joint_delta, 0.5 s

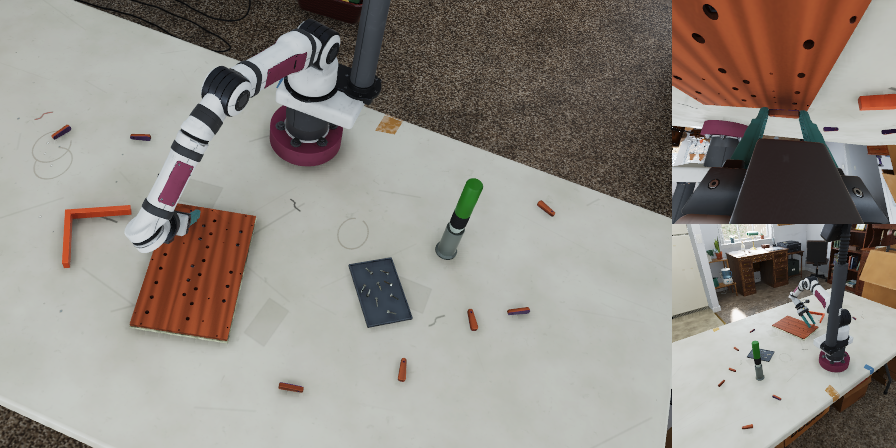R joints 11 67 65 -52 111 -53, 338 -137 42, -69 -14 -71, 20 -98 0, 46. Camera 1062 356 1255, -56 -13 -82, -37 92 11

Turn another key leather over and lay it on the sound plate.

R500511494508487508490
